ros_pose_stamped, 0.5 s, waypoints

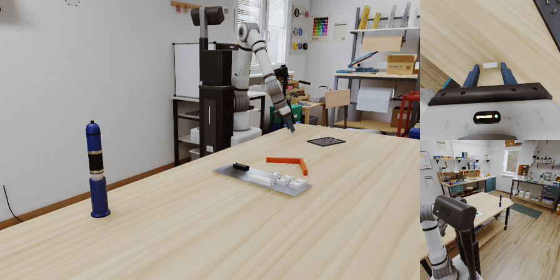R -26 -383 790, 31 -31 -90, -72 -70 -1, 47. Base. Camera -1533 -1088 1147, 75 61 -25, 63 -77 0
pose: {position: {x: -0.0263, y: -0.3830, z: 0.7899}, orientation: {x: 0.897, y: -0.381, z: 0.209, w: 0.085}}
gripper: {position: 0.0471}
base: {forward: 0.0000, left: 0.0000, turn_left: 0.000}

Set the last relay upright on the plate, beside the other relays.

pose: {position: {x: -0.0304, y: -0.3812, z: 0.7879}, orientation: {x: 0.851, y: -0.361, z: 0.351, w: 0.151}}
base: {forward: 0.0002, left: 0.0000, turn_left: 0.000}
